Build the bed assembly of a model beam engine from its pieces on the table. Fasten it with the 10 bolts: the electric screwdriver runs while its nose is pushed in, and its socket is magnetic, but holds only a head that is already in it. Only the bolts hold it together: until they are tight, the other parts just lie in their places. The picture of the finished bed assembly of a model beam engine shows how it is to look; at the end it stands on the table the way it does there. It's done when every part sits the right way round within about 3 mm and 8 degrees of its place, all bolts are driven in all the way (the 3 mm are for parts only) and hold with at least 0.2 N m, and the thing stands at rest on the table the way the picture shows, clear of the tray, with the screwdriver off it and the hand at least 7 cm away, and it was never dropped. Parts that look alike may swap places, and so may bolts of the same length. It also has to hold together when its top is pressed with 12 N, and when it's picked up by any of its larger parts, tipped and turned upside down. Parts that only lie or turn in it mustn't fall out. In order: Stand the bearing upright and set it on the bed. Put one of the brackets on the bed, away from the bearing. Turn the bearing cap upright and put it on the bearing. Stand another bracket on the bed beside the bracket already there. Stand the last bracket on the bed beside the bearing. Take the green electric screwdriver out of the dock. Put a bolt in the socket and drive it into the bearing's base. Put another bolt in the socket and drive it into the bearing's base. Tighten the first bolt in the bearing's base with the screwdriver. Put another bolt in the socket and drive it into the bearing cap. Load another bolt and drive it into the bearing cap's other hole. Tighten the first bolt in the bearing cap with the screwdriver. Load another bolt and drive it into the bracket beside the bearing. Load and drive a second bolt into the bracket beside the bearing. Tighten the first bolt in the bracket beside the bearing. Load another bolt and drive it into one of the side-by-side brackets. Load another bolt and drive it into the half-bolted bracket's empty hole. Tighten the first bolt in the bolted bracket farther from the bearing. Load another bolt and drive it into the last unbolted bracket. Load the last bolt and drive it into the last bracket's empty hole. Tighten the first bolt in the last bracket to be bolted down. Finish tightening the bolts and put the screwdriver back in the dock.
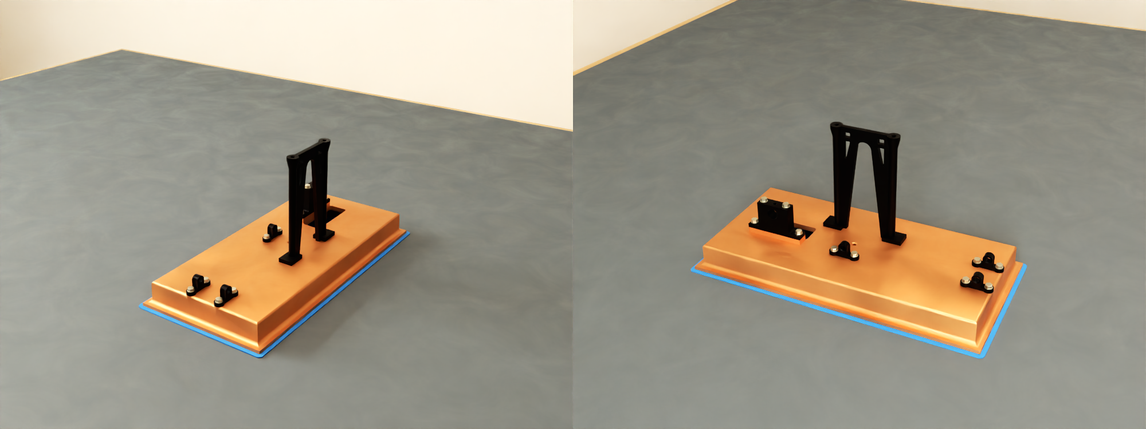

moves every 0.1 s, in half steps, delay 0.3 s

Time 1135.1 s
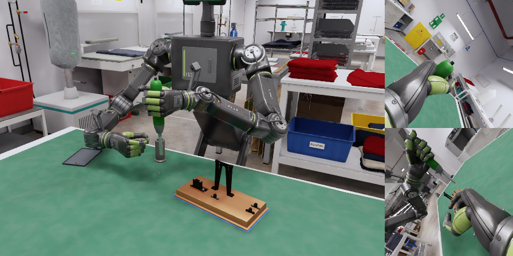C521 R463605493597505525525502403003t517534606i518561608m506543575r490540566l479539559e416600580 L459557458400494496495512599000t535437603i520464570m506465569r491469565l479470563e571597502

R504502503497508536500 Lm500488490
R504502503497508536500
R506502503499508536500 Lr498488488l499491485
R508502503497508536500
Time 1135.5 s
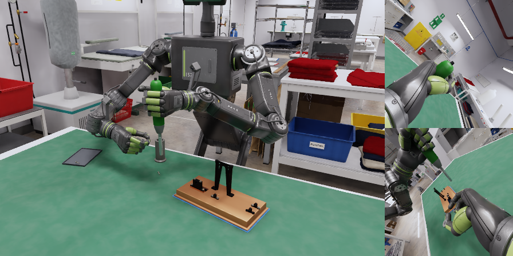C521 R464607492593531519518507402003t517534606i518561608m506543575r490540566l479539559e409595583 L459557458400494496495512599000t535437603i520464570m506465569r491469565l479470563e571597502

R508502503497508536500
R508502503497510536500 Ll500490485
R508502503497508536500
R508502503499508536500
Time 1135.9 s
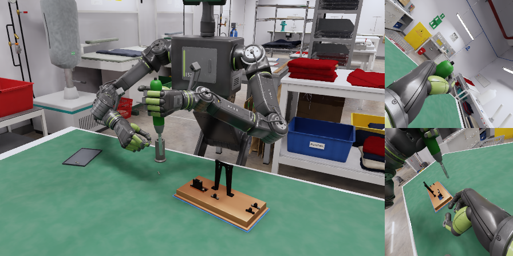C521 R464608492584552514510509401003t517534606i518561608m506543575r490540566l479539559e404590584 L459557458400494496495512599000t535437603i520464570m506465570r491469565l478471563e571597502

R508504503499508536500 Lm500489489
R508506501497508536500
R510506502497508536500
R510504502499506536500 Ll501490485
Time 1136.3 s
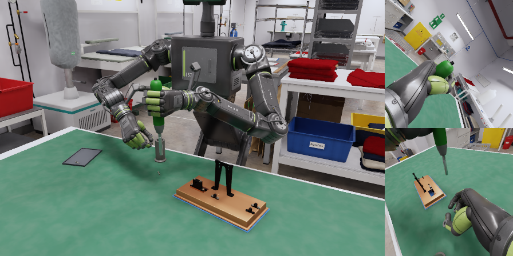C521 R465611493565576508500510401003t517534606i518561608m506543575r490540566l479539559e401582581 L459557458400494496495512599000t535437603i520464570m506465570r491469565l478471563e571597502

R508504501497504536500 Lr499487489
R510506502495502536500
R511508504495498536500
R511510504495492536500
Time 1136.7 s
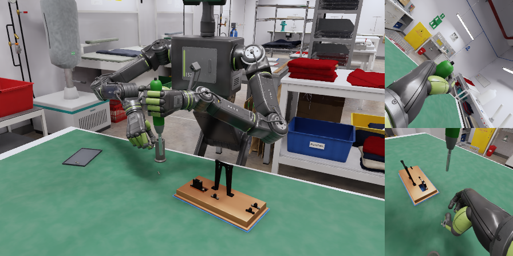C521 R466613492542591504492508401003t517534606i518561608m506543575r490540566l479539559e402580575 L459557458400494496495512599000t535437603i520464570m506466569r491469565l478470563e571597502

R512512502496484532500
R510512502495476528500
R506512501494472519500
R506510503496468513500 Lm499488489
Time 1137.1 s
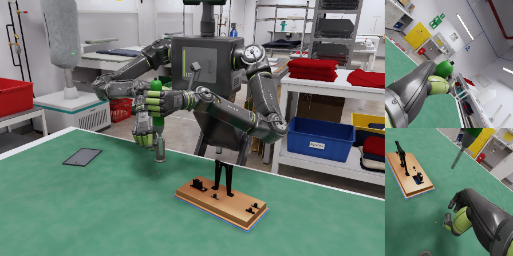C521 R467616493516599502494503400003t517534606i518561608m506543575r490540566l479539559e406578568 L459557458400494496495512599000t535437603i520464570m506465569r491469565l479470563e571597502

R506508503498464510500e492484499
R504506503499464506500 Ll500490485
R502508502498464502500
R502506502498464500500
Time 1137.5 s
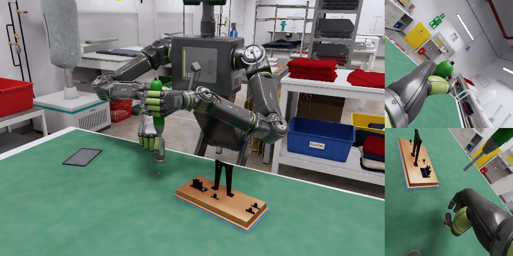C521 R468619492502600500517500401003t517534606i518561608m506543575r490540566l479539559e406576567 L459557458400494496495512599000t535437603i520464570m505465569r491469565l479470563e571597502

R502506502500464498500
R502506502500464498500
R502506500500464500500
R502506500500464500500 Lm500488489
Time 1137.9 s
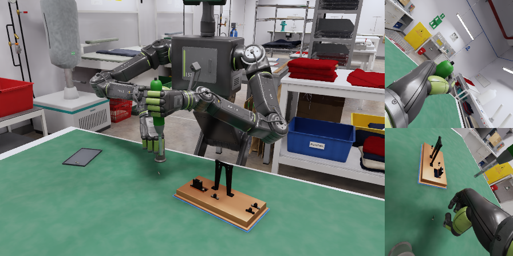C521 R469620492500600500540500409003t517534606i518561608m506543575r490540566l479539559e404574568 L459557458400494496495512599000t535437603i520464570m505465569r491469565l479470563e571597502

R504506503500462500500
R504504503500462500500
R504504503500464500500
R504506503498464500500
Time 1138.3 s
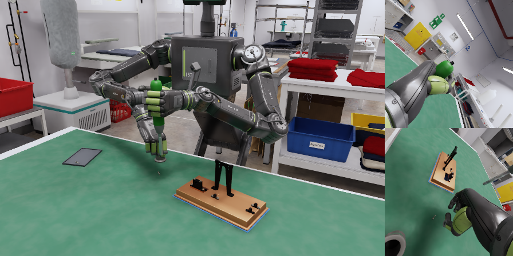C521 R469623492500600500567500426003t517534606i518561608m506543575r490540566l479539559e404572567 L459557458400494496495512599000t535437603i520464570m505465569r491469565l479470563e571597502

R504506503498462500500
R504506501500462500500
R504506501500464500500
R502506502500464500500
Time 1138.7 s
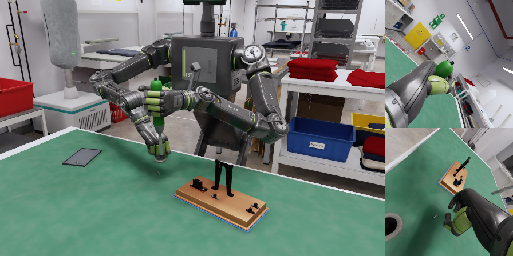C521 R470624492500600500583500444003t517534606i518561608m506543575r490540566l479539559e405573565 L459557458400494496495512599000t535437603i520464570m505465569r491469565l479470563e571597502

R502506502500464500500
R504506503500464500500 Lr498488488
R504506503500464500500e525496474
R504506501500462500500
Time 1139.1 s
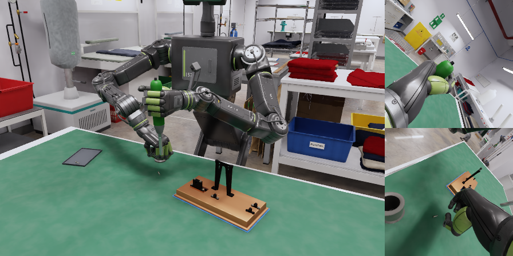C521 R470626492500600500595500470003t517534606i518561608m506543575r490540566l479539559e409574561 L459557458400494496495512599000t535437603i520464570m505465569r491469565l479470563e571597502

R502506500500462500500
R502508502500464502500
R502508502498464502500
R502510502500464500500
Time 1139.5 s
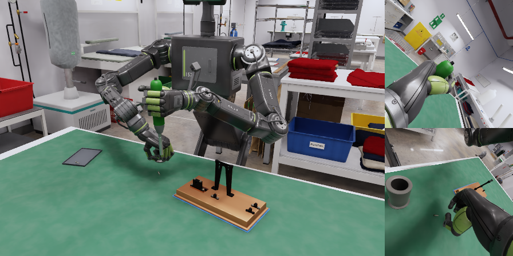C521 R471628492501600500600499498003t517534606i518561608m506543575r490540566l479539559e414574556 L459557458400494496495512599000t535437603i520464570m505465569r491469565l479470563e571597502

R502510502500466500500
R504512503500468500500
R502520502500478500500
R500526502500490500500
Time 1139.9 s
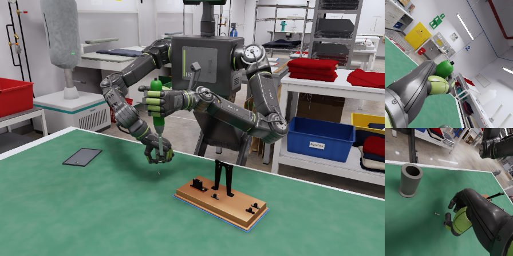C521 R471631492501600500596499529003t517534606i518561608m506543575r490540566l479539559e423574549 L459557458400494496495512599000t535437603i520464570m505465569r491469565l479470563e571597502

R499518504500496502500
Lr499487489
R500498502
hold
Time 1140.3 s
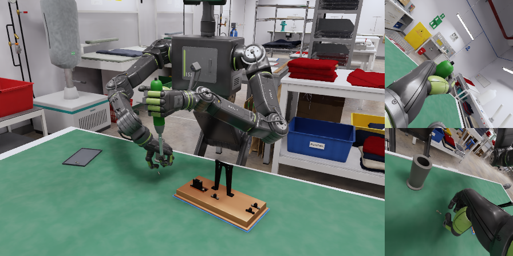C521 R472635492501600500591499542003t517534606i518561608m506543575r490540566l479539559e427575547 L459557458400494496495512599000t535437603i520464570m505465569r491469565l479470563e571597502

Lm500488490
hold
hold
Ll499490485
hold
hold
hold
Lm500489489l500490485
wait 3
R497502508
R492510511500502500500
R491516515
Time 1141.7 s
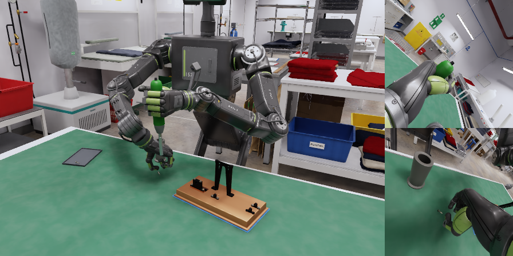C521 R472636492500600500591500542003t517534606i518561608m506543575r490540566l479539559e428575547 L459557458400494496495512599000t535437603i520464570m506465570r491469565l478471563e571597502

R493520515498502498500
R496518511 Ll501490485
R497514506
R500506502e503496494
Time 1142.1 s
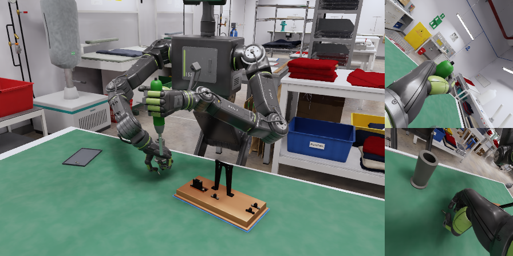C521 R470639494501600500591500541003t517534606i518561608m506543575r490540566l479539559e426577550 L459557458400494496495512599000t535437603i520464570m506465570r491469565l478471563e571597502

Ll500490485
Lr498488488
hold
hold
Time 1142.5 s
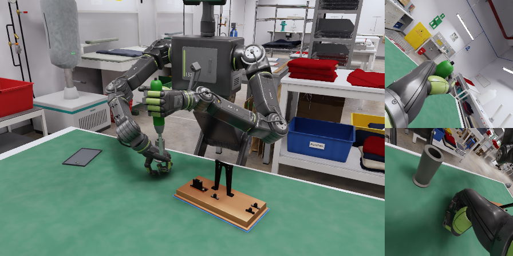C521 R470642494501600500591499541003t517534606i518561608m506543575r490540566l479539559e426578550 L459557458400494496495512599000t535437603i520464570m506465570r491469565l479470563e571597502

R500500502
R500502502
hold
Rt500502500i500497500
R500500502t500505500i500495500
hold
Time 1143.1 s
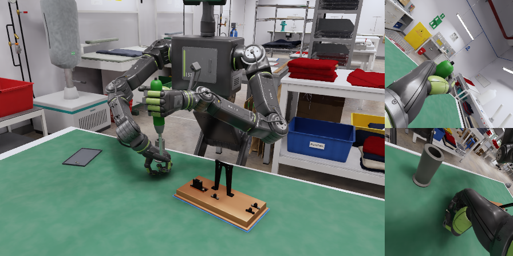C521 R470642494501600500591499541003t517534606i518561608m506543575r490540566l479539559e426578550 L459557458400494496495512599000t535437603i520464570m506465569r491469565l479470563e571597502

Ri501495500
R499498504i501495500 Lr499487489
Rt500501500i501495500
Rt500498499i500498499
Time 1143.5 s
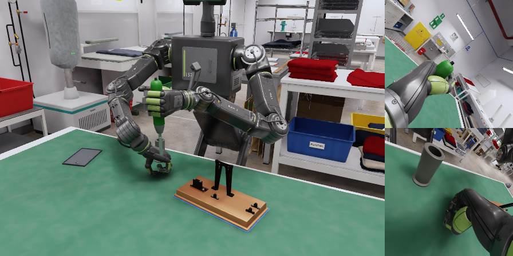C521 R470642494501600500591499541000t517538606i518556608m506543575r490540566l479539559e426578549 L459557458400494496495512599000t535437603i520464570m506465569r491469565l479470563e571597502

R500500502t500501498i500497498m500500498r500501498l500500499
R500502502m500500497r500500497l500500497
Rt501503499i501497499m500500497 Li500492486
Rm500500497r500500497 Lm499488489
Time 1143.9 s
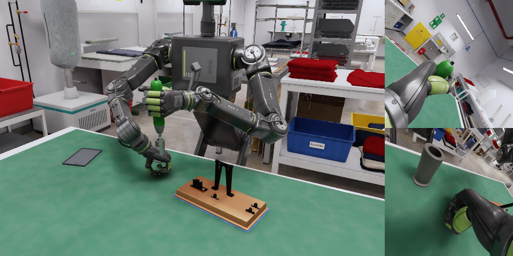C521 R470642494501600500591499541000t517538606i519552608m506543575r490540566l479539559e426578550 L459557458400494496495512599000t535437603i520464570m506465569r491469565l479470563e571597502

Rm500500497r500500497l500500498 L500496502
Rt500503499i500498499m500500497l500501498
Rm500500497r500501498l500501498e526550515
Rm500500497l500501498 Li501492486
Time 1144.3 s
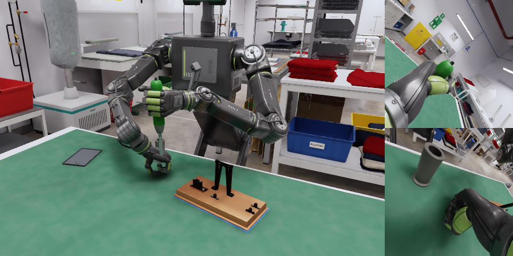C521 R470643494501600500591499541000t518538606i520551607m507544571r490540563l479539557e426578549 L459557458400494496495512599000t535437603i519464570m505465570r491469565l479470563e571597502

Rr500501499
R499502504500500502500r500501499
Ri500497499
Lm500488489
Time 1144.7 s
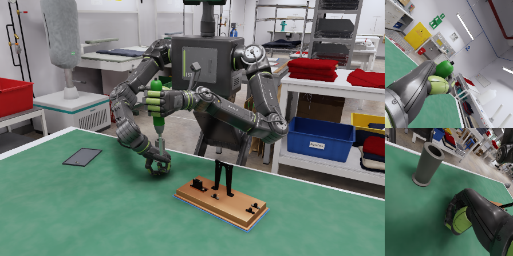C521 R470642494501600500591499541000t517538605i519552607m507544567r490541560l478541554e429584551 L459557458400494496495512599000t535437603i519464570m505465570r491469565l479470563e571597502

hold
Rm500501500
hold
hold
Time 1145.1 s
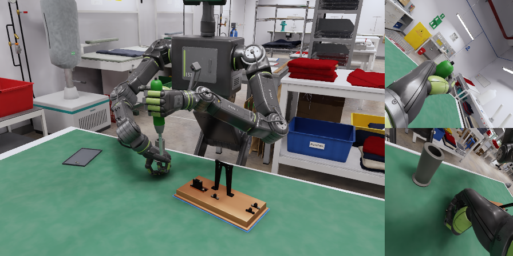C521 R470642494501600500591499541000t517538605i519551607m507544566r490542559l478541553e429584551 L459557458400494496495512599000t535437603i520464570m505465570r491469565l479470563e571597502

hold
Lr498488488
hold
hold
hold
hold
Li501492486
hold
hold
Rt501502500 Lr499487489
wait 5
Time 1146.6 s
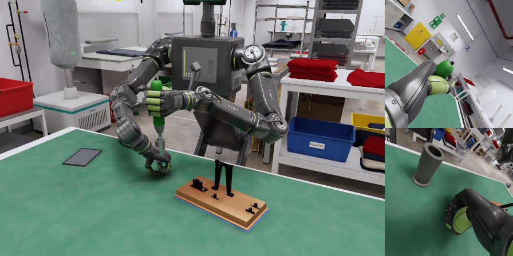C521 R470642494501600500591499541000t517538606i519551608m507544566r490542559l478541553e429584551 L459557458400494496495512599000t535437603i520464570m505465570r491469565l479470563e571597502

hold
Ri501497498 Lm500488490
Li502492486
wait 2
Lr499488488l499490485
Lm500489489
Li501492486
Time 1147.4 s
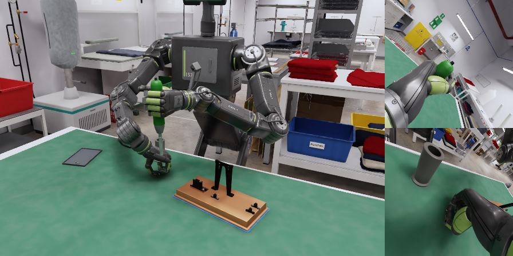C521 R470642494501600500591499541000t517538606i520551607m507544566r490542559l478541553e429584551 L460557458400494496495512599000t536437603i520464570m506465570r491469565l479470563e571597502

hold
Ll500490485
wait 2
R497500504 L499496504
R497486504502502500500t501501500i500498499 L499482508r498487489
R497468504504504499500m500499501r500500501l500500501 L497462514
R499460504511510496500m500499502 L494436523e489466472
R499464504522518492500i500499499r500499502l501499502 L490420535i501492487
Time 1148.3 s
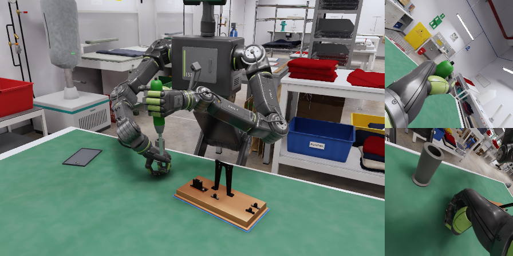C521 R470642494501600500591499541000t517538606i520551607m507544566r490542559l478541553e429584551 L460557458400494496495512599000t536437603i520464570m506465569r491469565l478471563e571597502

R500470502526520491500m500500502 L482426556e467468472
R500472502528522491500m500500502 L476446575l501490485
R498474502528522491500t499500500r500500501l500500501 L472466586
R498476502526522491500 L469484594i500492486e441510510
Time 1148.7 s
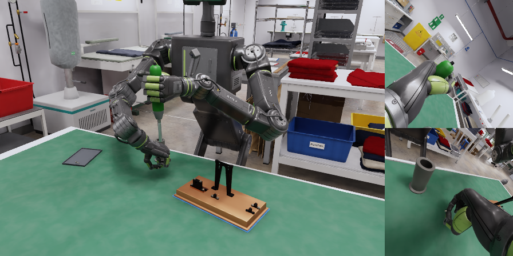C521 R470635495506599512595491530000t518538606i519551608m507543568r490541561l479540555e429582550 L458543464400494496495512599000t536437603i520464570m506465569r491469565l478471563e566590496

R497478504526522491500m500500501l500500501 L472498588l500490485
R497478504526522491500r500500501 L477504581
R499480504526522491500t500501500l500500501 L482508566e465514516
R500480502526522491500 L488508545r499488488
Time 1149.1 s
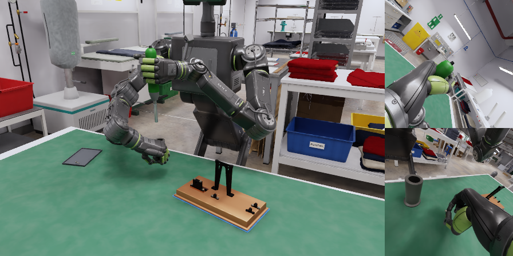C521 R470630495515595528597481514000t518538606i519551607m507543570r490541562l479540556e431580548 L453537480400494496495512599000t536437603i520464570m506465569r491469565l479470563e557591497

R500482502526522491500 L494506523
R499482504526522491500 Li501492486
R497482506525524488500
R495482505525524488500m500500501
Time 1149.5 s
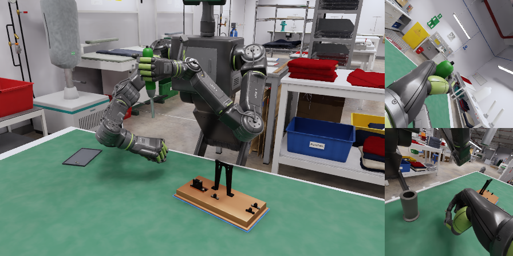C521 R470626496528586543596472492000t517538606i519551607m507543570r490541563l479540557e433580547 L449539494400494496495513599000t535437603i519464570m506465569r491469565l479470563e549595501

R495482503525524488500
R497482504525524488500
R497484504523524488500
R497484504523524488500
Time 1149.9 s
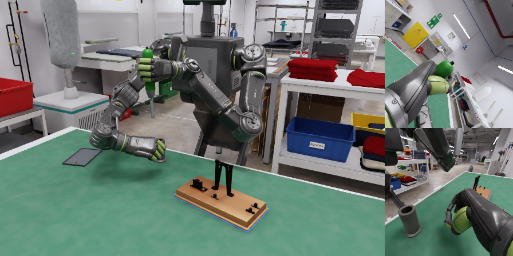C521 R470621497546571553589468467000t517538606i519551607m507543571r490541563l479540557e431583549 L449540495400494496496512599000t535437603i520464570m506465569r491469565l479470563e548596502

R497484504523524486500e479520527
R497484504523524486500
R497486504523524486500 Lm499488490
R497486504523524484500
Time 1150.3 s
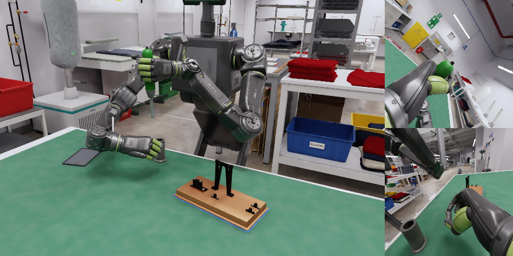C521 R470617497562556554577467445000t517538606i519551607m507543571r490541563l479540557e427587555 L449540495400494496496513599000t535437603i520464570m506465569r491469565l479470563e549596502

R497486504523524484500 Lr498487489
R495486503521524484500t500501499
R495488503521524484500
R495490503521524484500
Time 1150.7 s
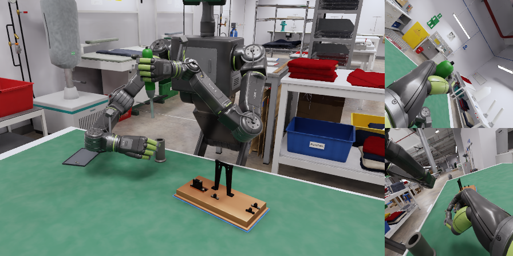C521 R469614497577539550562471427000t517538607i519551607m507543571r490541563l479540557e423593563 L449540495400494496496513599000t535437603i520464570m505465570r491469565l479470563e548596502

R496490501522524482500i500499500
R498490502520524479500
R498492502520522479500e494520542
R498492502520522479500
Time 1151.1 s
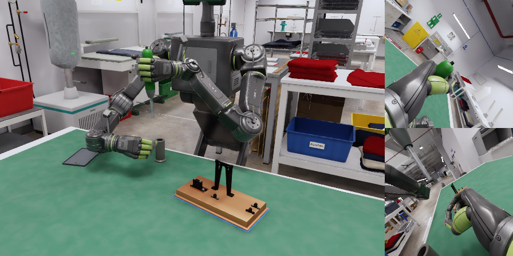C521 R469611497588523541546476414000t517538606i519551607m507543571r490541563l479540557e421598571 L449540495400494496496513599000t535437603i520464570m505465570r491469565l479470563e548596502

R498492500520522479500 Lm500489489
R498494500520520479500 Li501492486
R498494500518518479500
R498496500516518479500
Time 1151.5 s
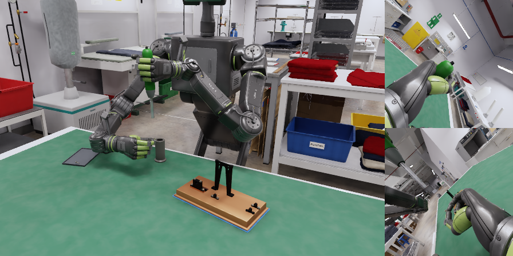C521 R468609496597500525525486404000t517538606i519551608m507543571r490541563l479540557e420604582 L448540495400494496496513599000t535437603i520464570m505465570r491469565l479470563e549596502

R498496500513516482500
R500496500510512488500 Lr499487489
R500496502505506493500
R502498502
